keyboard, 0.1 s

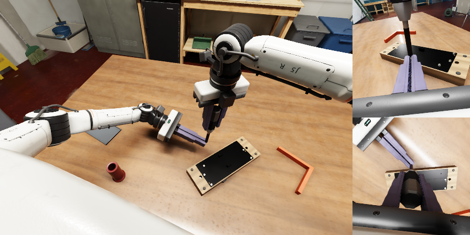R 114 402 308, 1 100 0, 95 -1 30, 30. L 103 525 315, 90 24 -38, -39 0 -92, 3. Base. Head 23 50. Camera 598, 0 77 64, 100 0 0

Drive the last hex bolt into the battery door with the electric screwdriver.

R> x10 L> z9
